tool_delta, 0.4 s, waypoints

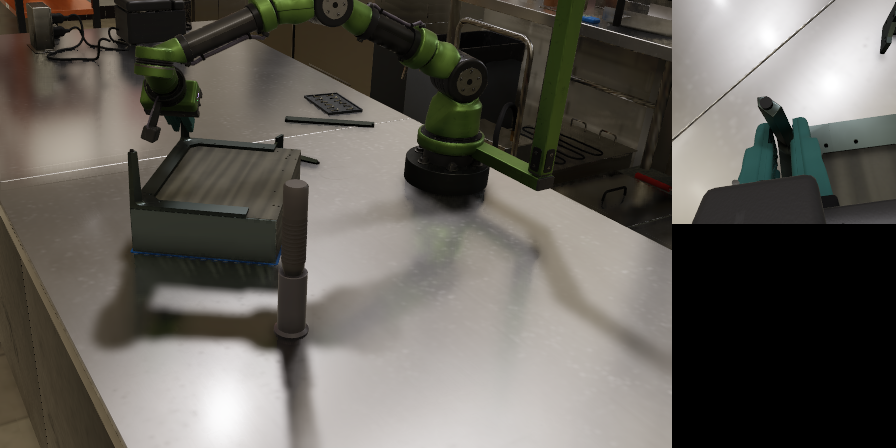R -259 484 1369, 6 70 71, 100 -2 -6, 15. Camera 604, 2 44 90, 100 -5 0

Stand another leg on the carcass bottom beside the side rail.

R500500500500500500515
